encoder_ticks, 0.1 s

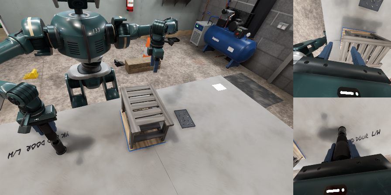R joints 80 51 -81 103 -96 93 -129, 460 -236 185, 0 0 -100, 0 -100 0, 37. L joints 133 79 -111 127 -71 101 127, 320 319 322, 1 0 -100, 98 -20 1, 58. Torso joints 399. Base. Camera 913 -41 735, -63 36 -69, 41 91 10
2958,2629,1129,3222,958,3106,585,37,3563,2944,780,3497,1242,3203,3496,58,399,0,0,2048

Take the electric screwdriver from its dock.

3000,2627,1155,3220,995,3157,587,0,3563,2945,780,3498,1241,3203,3496,58,399,0,0,2048
